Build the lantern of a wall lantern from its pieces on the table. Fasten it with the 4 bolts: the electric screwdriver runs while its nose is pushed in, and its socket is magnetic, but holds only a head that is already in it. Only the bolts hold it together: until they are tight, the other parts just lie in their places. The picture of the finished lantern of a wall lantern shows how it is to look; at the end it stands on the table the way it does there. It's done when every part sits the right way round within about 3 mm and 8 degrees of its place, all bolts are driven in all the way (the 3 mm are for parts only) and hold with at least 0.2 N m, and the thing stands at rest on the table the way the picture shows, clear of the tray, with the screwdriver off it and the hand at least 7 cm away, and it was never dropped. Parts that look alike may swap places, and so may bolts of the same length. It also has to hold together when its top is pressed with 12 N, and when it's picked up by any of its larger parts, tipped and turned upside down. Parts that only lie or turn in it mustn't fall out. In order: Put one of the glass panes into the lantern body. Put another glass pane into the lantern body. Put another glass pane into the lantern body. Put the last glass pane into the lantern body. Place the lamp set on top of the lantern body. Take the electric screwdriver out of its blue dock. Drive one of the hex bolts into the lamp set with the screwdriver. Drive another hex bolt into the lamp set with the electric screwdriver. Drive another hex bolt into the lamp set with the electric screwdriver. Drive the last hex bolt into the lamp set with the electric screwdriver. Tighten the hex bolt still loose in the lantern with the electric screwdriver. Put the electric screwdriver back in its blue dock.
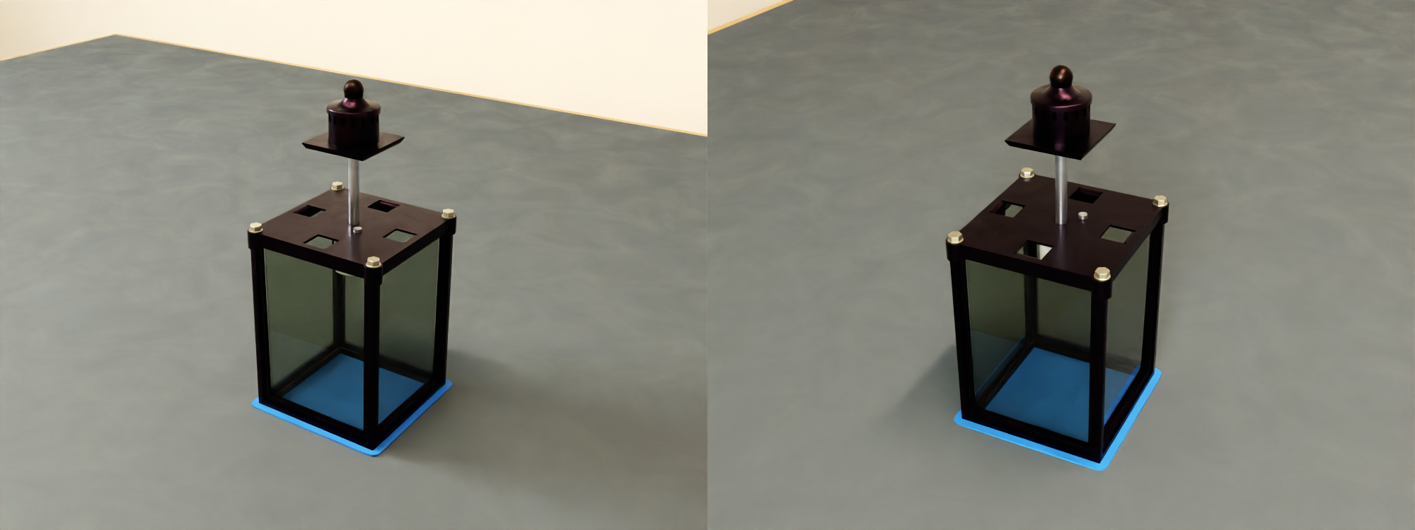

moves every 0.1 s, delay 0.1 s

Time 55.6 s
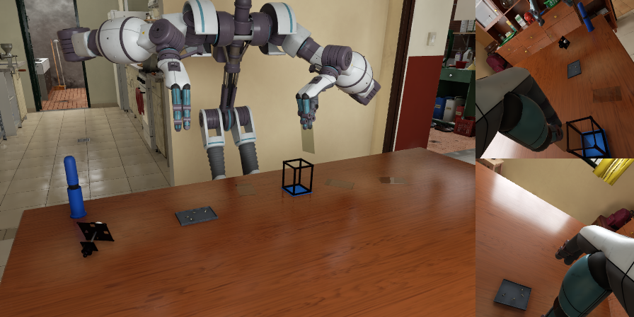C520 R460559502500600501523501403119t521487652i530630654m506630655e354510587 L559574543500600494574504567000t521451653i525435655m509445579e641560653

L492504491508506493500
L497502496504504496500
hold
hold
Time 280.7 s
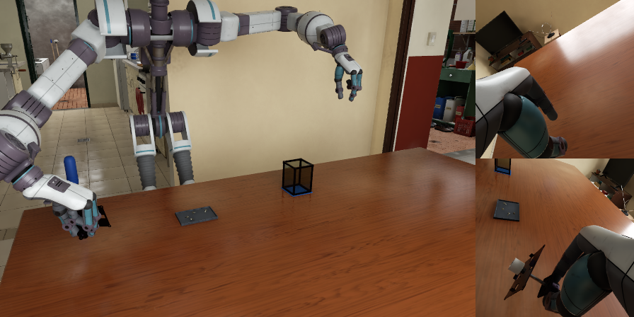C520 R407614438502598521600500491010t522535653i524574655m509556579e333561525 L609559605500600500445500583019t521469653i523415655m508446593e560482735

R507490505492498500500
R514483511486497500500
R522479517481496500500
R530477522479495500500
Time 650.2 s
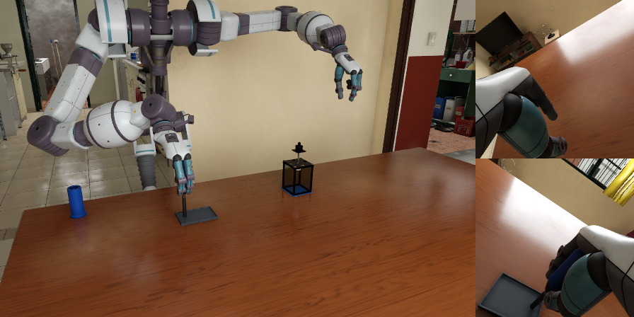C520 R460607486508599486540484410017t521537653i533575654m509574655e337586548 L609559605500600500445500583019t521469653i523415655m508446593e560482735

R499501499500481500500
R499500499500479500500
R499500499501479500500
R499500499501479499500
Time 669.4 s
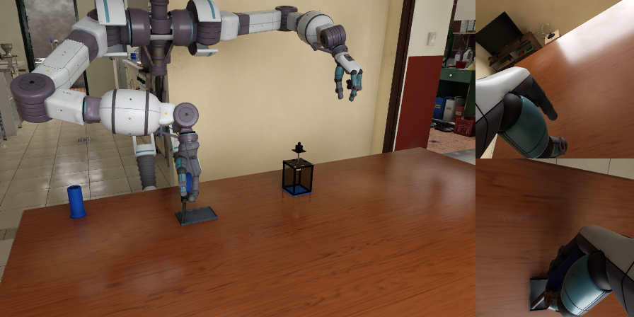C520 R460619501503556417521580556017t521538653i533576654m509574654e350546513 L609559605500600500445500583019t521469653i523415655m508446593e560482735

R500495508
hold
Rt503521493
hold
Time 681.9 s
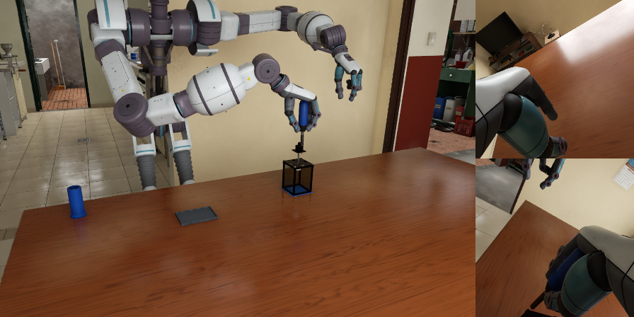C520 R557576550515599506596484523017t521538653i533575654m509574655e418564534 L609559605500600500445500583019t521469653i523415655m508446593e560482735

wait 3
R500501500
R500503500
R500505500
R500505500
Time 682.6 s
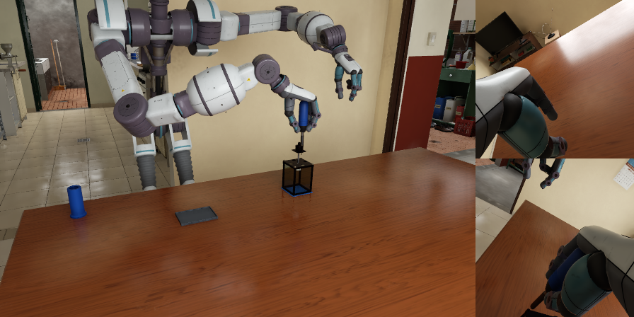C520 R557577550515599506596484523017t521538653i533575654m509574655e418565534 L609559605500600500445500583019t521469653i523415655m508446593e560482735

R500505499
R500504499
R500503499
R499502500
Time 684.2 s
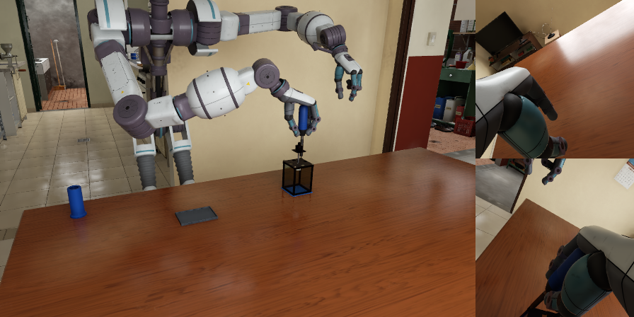C520 R557580550515599506596484523017t521538653i533575654m509574655e417566535 L609559605500600500445500583019t521469653i523415655m508446593e560482735

R499501499
hold
R500499499
R501499499
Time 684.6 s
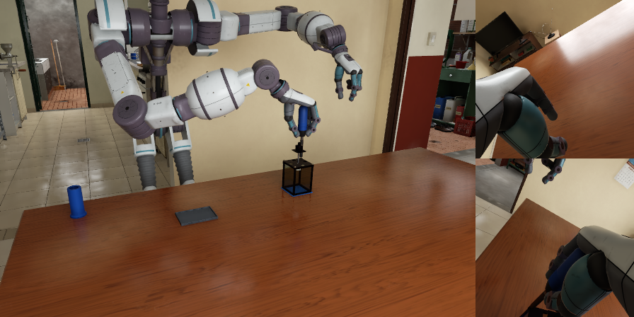C520 R557581549515599506596484523017t521538653i533575654m509574655e417566535 L609559605500600500445500583019t521469653i523415655m508446593e560482735

R501499499
R501499500
R501499501500500500500e499493494
R501499502e498490491
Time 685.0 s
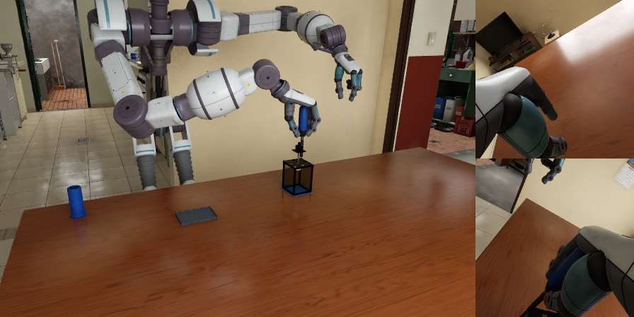C520 R557581549515599506596484523017t521537653i533575654m509574655e417566535 L609559605500600500445500583019t521469653i523415655m508446593e560482735

R500499501e496489490
R499500501
R498500500
R498500500
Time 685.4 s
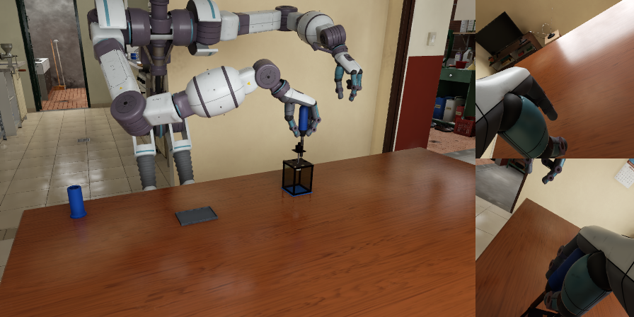C520 R557581550515599506596484523017t521537653i533575654m509574655e416562532 L609559605500600500445500583019t521469653i523415655m508446593e560482735

R498499499
hold
R499499499
hold
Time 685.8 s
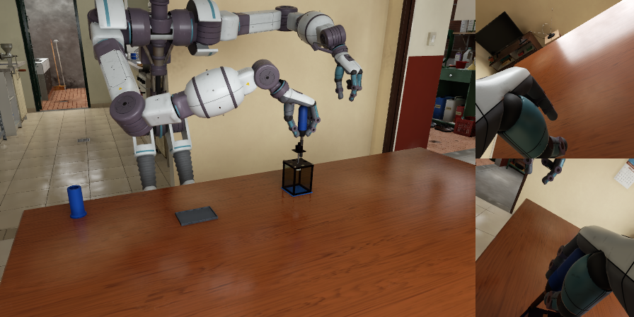C520 R557581549515599506596484523017t521538653i533575654m509574655e416563532 L609559605500600500445500583019t521469653i523415655m508446593e560482735

R500499500
hold
hold
R500499500
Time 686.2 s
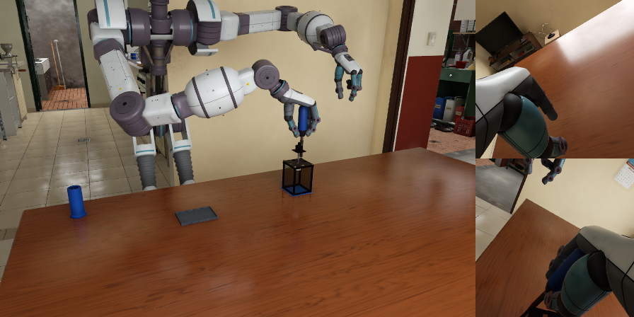C520 R557581549515599506596484523017t521538653i533575654m509574655e416563532 L609559605500600500445500583019t521469653i523415655m508446593e560482735

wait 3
R500500500t504520494
R501500500
hold
R500500501
R500501500
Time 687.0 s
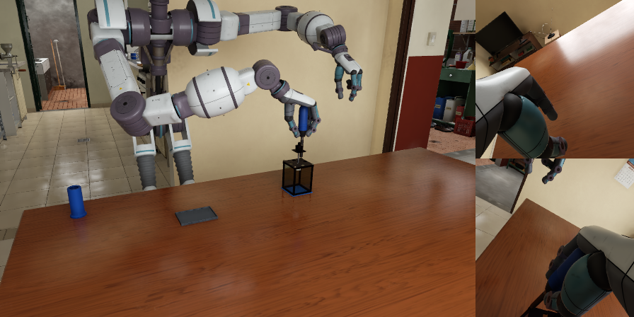C520 R557581549515599506596484523017t521537653i533575654m509574655e416563532 L609559605500600500445500583019t521469653i523415655m508446593e560482735

R500502500
R500499500
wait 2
Rt503521494
hold
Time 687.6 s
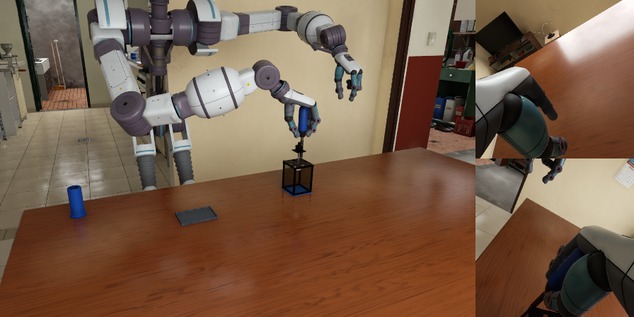C520 R557581550515599506596484523017t521537653i533575654m509574654e416563532 L609559605500600500445500583019t521469653i523415655m508446593e560482735

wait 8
R500500500
R499501500
R499502500
R499504500
hold
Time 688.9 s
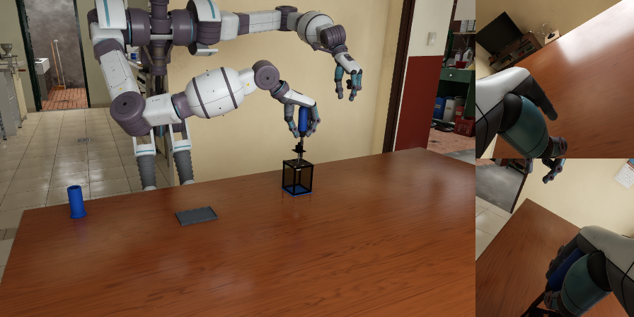C520 R557581550515599506596484523017t521538653i533575654m509574654e416563532 L609559605500600500445500583019t521469653i523415655m508446593e560482735

R499504500
R500504500
hold
hold
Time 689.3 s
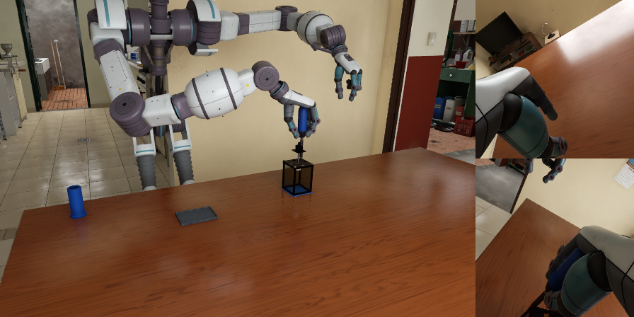C520 R557582550515599506596484523016t521538653i533575654m509574654e416563532 L609559605500600500445500583019t521469653i523415655m508446593e560482735

R500503499
Rt504520494
hold
hold
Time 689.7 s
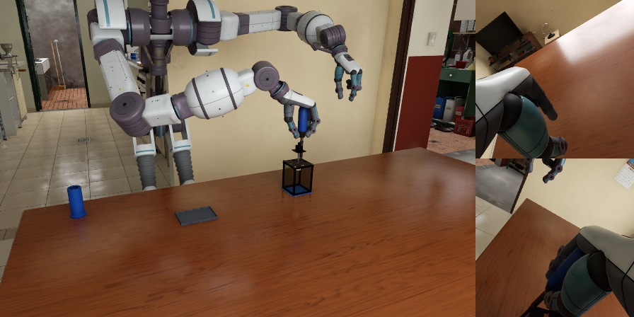C520 R557582550515599506596484523017t521538653i533575654m509574654e416563532 L609559605500600500445500583019t521469653i523415655m508446593e560482735

R500504499
hold
R500504500
hold
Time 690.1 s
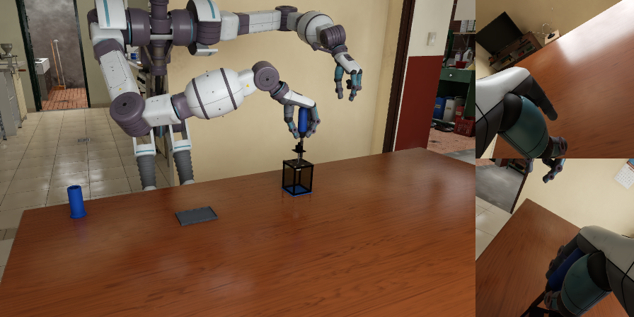C520 R557582549515599506596484523017t521538653i533575654m509574654e416563532 L609559605500600500445500583019t521469653i523415655m508446593e560482735

Rm500494498
hold
hold
hold
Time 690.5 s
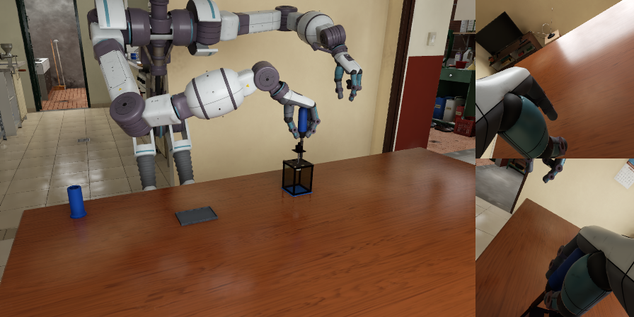C520 R557582550515599506596484523017t521538653i533575654m509574655e416563532 L609559605500600500445500583019t521469653i523415655m508446593e560482735

hold
hold
R500504500
hold
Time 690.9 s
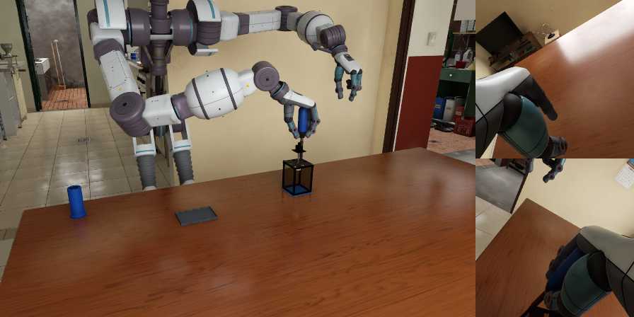C520 R557582550515599506596484523017t521538653i533575654m509574655e416563532 L609559605500600500445500583019t521469653i523415655m508446593e560482735

hold
R500504499
hold
hold
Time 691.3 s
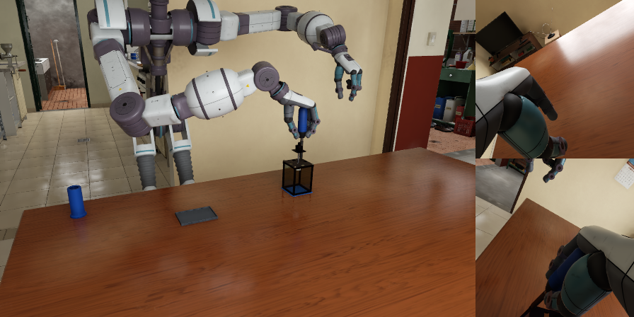C520 R557582550515599506596484523017t521538653i533575654m509574655e416563533 L609559605500600500445500583019t521469653i523415655m508446593e560482735

hold
hold
hold
hold
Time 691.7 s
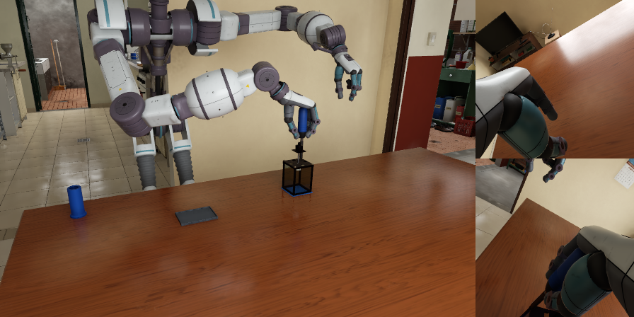C520 R557582549515599506596484523017t521538653i533575654m509574655e416564533 L609559605500600500445500583019t521469653i523415655m508446593e560482735

hold
R500504499
hold
R500504500
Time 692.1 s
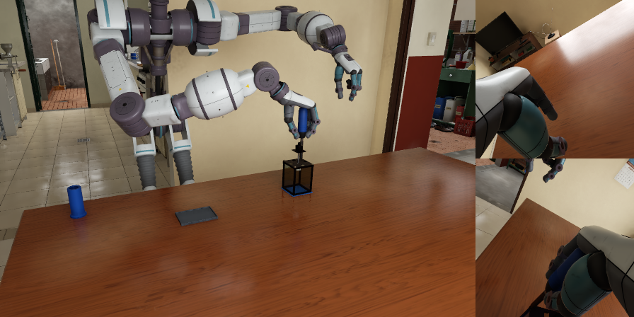C520 R557582549515599506596484523017t521538653i533575654m509574655e416564533 L609559605500600500445500583019t521469653i523415655m508446593e560482735

R500504500
hold
hold
R500504500
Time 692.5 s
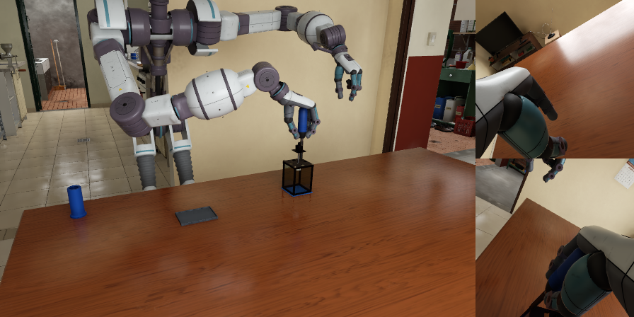C520 R557583549515599506596484523017t521538653i533575654m509574655e416564533 L609559605500600500445500583019t521469653i523415655m508446593e560482735

hold
hold
R500504500
hold
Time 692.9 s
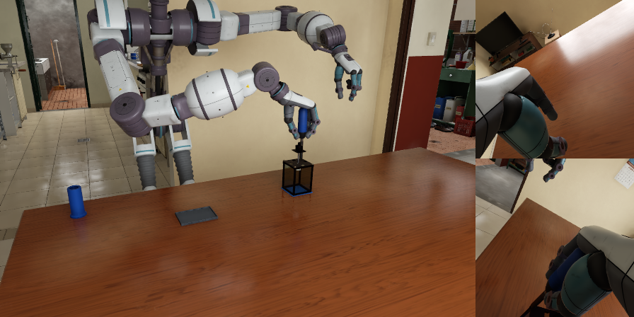C520 R557583550515599506596484523017t521538653i533575654m509574655e416564533 L609559605500600500445500583019t521469653i523415655m508446593e560482735

hold
hold
R500504499t507520494m499492496
Rt511520494m499490496
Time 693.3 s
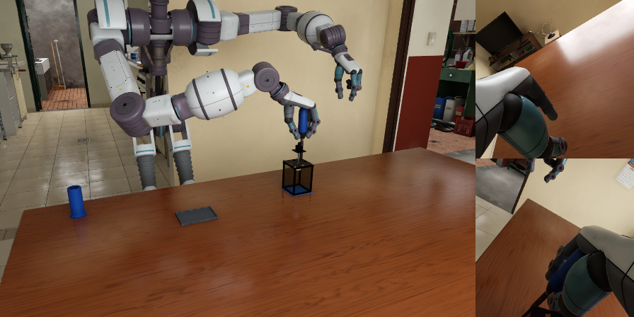C520 R557583550515599506596484524016t516538652i534574654m510576655e416564533 L609559606500600500445500583019t521469653i523415655m508446593e560482735

Rm500492496
hold
Rm500493497
hold
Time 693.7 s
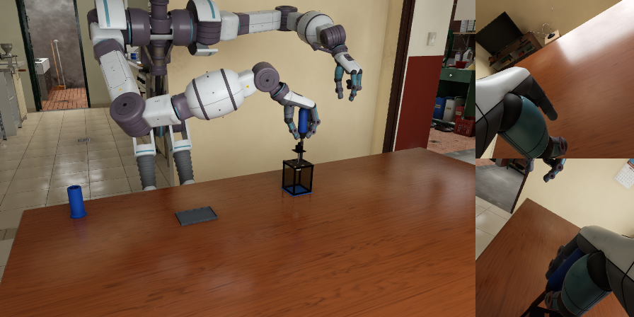C520 R557583550515599506596484523017t520538653i534575654m510575655e416564533 L609559605500600500445500583019t521469653i523415655m508446593e560482735

hold
R500502501499500501500
R501501504496500502500
R503501509491500504500e509489496
R505502514486500506500t507520494e514477490
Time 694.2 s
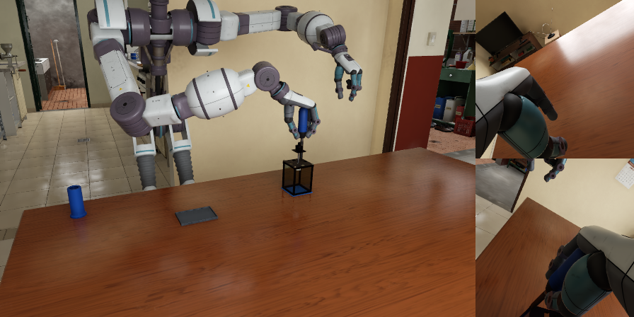C520 R557583550515599504596485524017t520538653i534575654m510575655e416563532 L609559605500600500445500583019t521469653i523415655m508446593e560482735

R507503517483500507500e518466486
R507503517483500507500e521460486
R507504517483500507500e524459490
R506505517484500506500t508520494e525460493
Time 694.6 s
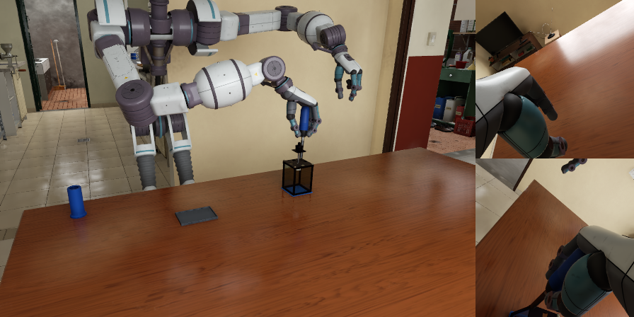C520 R559583555507598483597498525017t520538653i534575654m510575655e423551528 L609559605500600500445500583019t521469653i523415655m508446593e560482735

R505505515485500506500e524465497
R504503511489500505500m499493497e520474500
R502499505494500503500e512482499
R500495501e505484496
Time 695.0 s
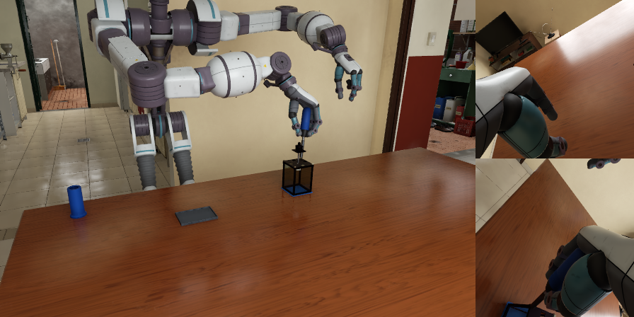C520 R561584560499593463596511525017t521538653i534575654m510574655e433537527 L609559606500600500445500583019t521469653i523415655m508446593e560482735

R499491500e501483494
R499491500t505521494e501484495
R500494501
R500498501501500500500
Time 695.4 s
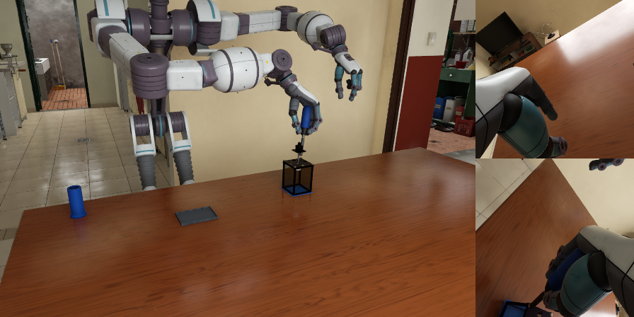C520 R560582560498592461596512524017t522537653i534576654m509574655e434531525 L609559605500600500445500583019t521469653i523415655m508446593e560482735

hold
hold
hold
R500499500
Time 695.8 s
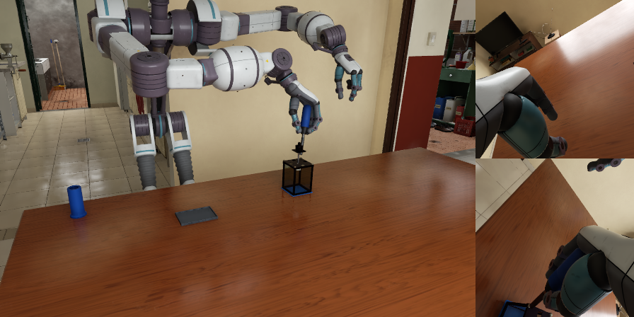C520 R561582560498592461596512524017t522538653i534576654m509574655e434530525 L609559605500600500445500583019t521469653i523415655m508446593e560482735

hold
Rt504521494
hold
hold
hold
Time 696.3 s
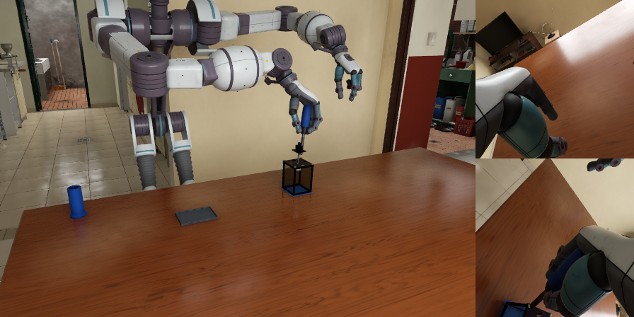C520 R561582560498592462596512524017t522538653i534576654m509574655e434530525 L609559605500600500445500583019t521469653i523415655m508446593e560482735

hold
hold
hold
hold
Rm500494498
hold
hold
hold
hold
Rt504521493
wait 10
Rt503520494
hold
hold
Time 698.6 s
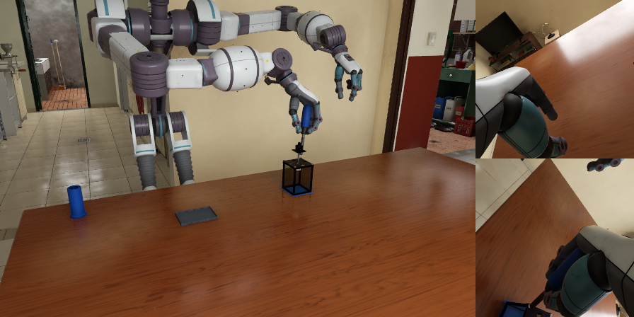C520 R561582560498592462596512524017t522538653i534575654m510574655e434530525 L609559605500600500445500583019t521469653i523415655m508446593e560482735

hold
hold
hold
hold
hold
Rm499494497
hold
hold
Rm500494497
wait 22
R499497500
R499493500500499500500
R497488500502497500500
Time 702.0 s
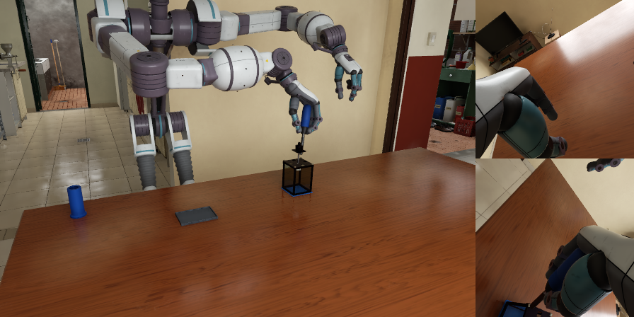C520 R560581560498592462596512524017t521538653i534575654m509574655e434530525 L609559605500600500445500583019t521469653i523415655m508446593e560482735

R494486500504494500500
R489487498507489500500e484489486
R484490496510484501500e477480481
R479491490513480501500
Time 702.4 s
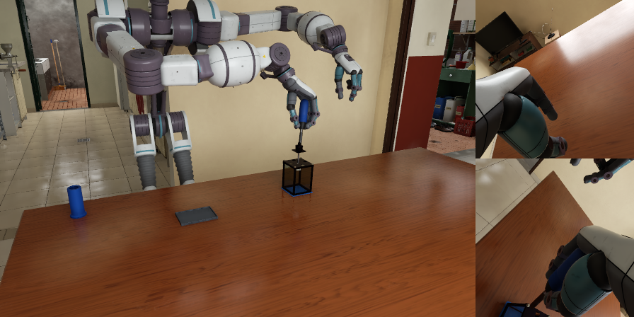C520 R558577560502594467593510536017t521538653i534575654m509574655e431528522 L609559605500600500445500583019t521469653i523415655m508446593e560482735

R477494486515477502500
R476497481517475502500
R477497475518475501500
R479498471518476501500
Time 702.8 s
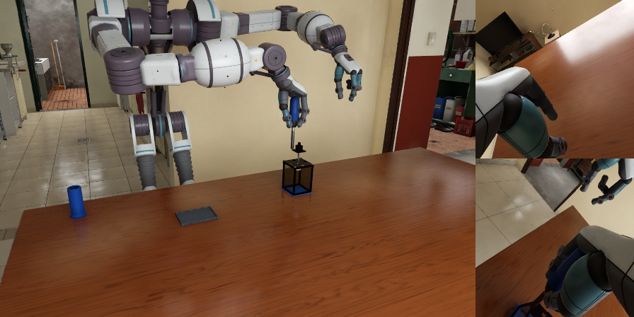C520 R549574555508599488576502565017t521538653i534575654m509574655e420527515 L609559605500600500445500583019t521469653i523415655m508446593e560482735

R482501469516479501500
R487503472513482501500
R491505478510487501500e507507505
R496504485507492501500
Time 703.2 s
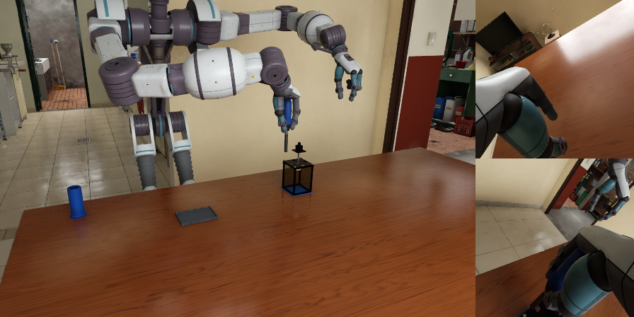C520 R542575545508599510556487582017t521538653i534575654m509574655e416534516 L609559605500600500445500583019t521469653i523415655m508446593e560482735

R498503492503496501500
R499502497
hold
hold
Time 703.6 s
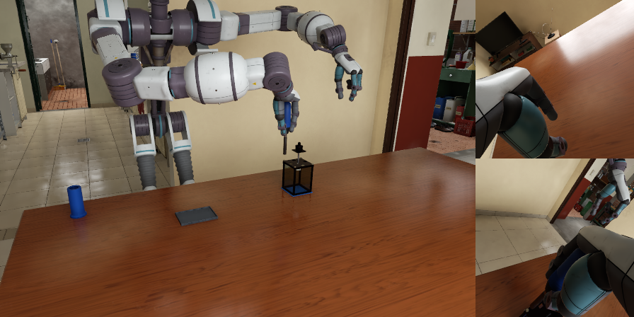C520 R542576542507599515552484584017t521538653i534575654m509574655e418535517 L609559605500600500445500583019t521469653i523415655m508446593e560482735

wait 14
R500501500
R500502500
R500504501
R499505501
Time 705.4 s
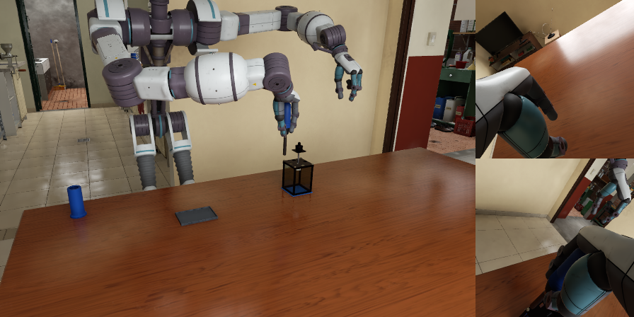C520 R542577542506599515552484584017t521538653i534575654m509574655e418536517 L609559605500600500445500583019t521469653i523415655m508446593e560482735

R499505501
R499505500500500499500
R500504500
R499504500
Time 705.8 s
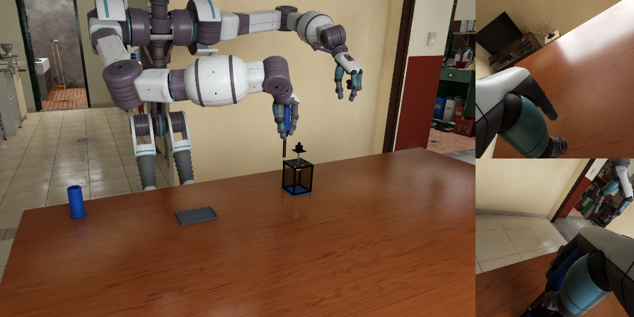C520 R541579542507599515552484584017t521538653i534575654m509574655e417537518 L609559605500600500445500583019t521469653i523415655m508446593e560482735

R500502500
R500502500
R500502501
R500502501
